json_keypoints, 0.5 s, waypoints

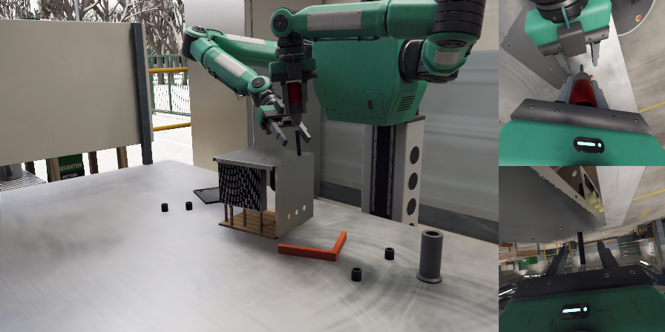R 498 86 228, 22 82 -53, -97 26 0, 60. L 507 97 307, -4 6 -100, -77 63 7, 34. Camera 1343 864 438, -64 -73 -24, -75 67 -3
{"right": {"points": [471.4, -12.1, 291.5, 536.3, 76.1, 228.1, 458.9, 96.7, 228.2]}, "left": {"points": [512.1, 89.2, 426.3, 486.4, 113.7, 308.6, 527.7, 79.8, 304.7]}}

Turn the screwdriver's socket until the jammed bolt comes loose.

{"right": {"points": [472.0, -12.2, 291.2, 536.8, 76.0, 227.8, 459.4, 96.6, 228.0]}, "left": {"points": [514.5, 88.4, 424.2, 500.6, 102.4, 305.4, 516.3, 89.5, 303.8]}}
